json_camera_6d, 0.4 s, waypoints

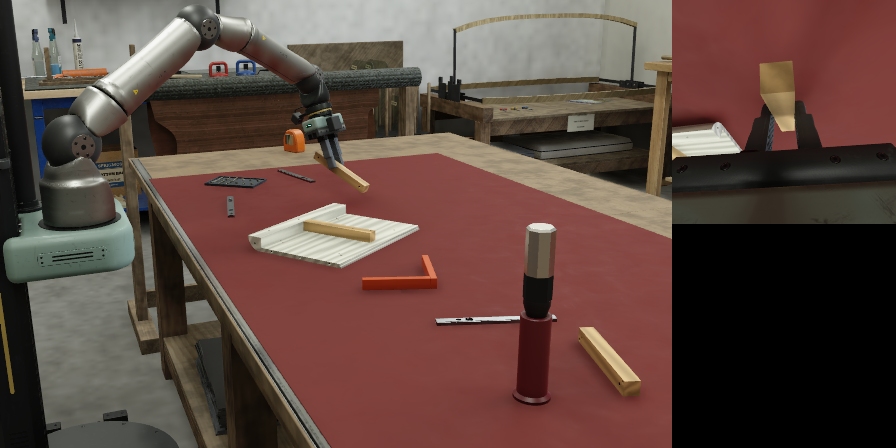R -1 -156 2010, 30 95 4, 61 -23 76, 20. Base. Camera 496, -2 -96 -28
{"arm": {"position": [-0.001, -0.156, 2.010], "rotation": [-0.731, 0.201, 0.652, 0.613, -0.226, 0.757], "gripper": 0.020}, "base": [0.000, 0.000, 0.000]}

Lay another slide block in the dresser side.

{"arm": {"position": [-0.020, -0.166, 1.968], "rotation": [-0.570, -0.169, 0.804, 0.820, -0.169, 0.547], "gripper": 0.000}, "base": [0.000, 0.000, 0.000]}
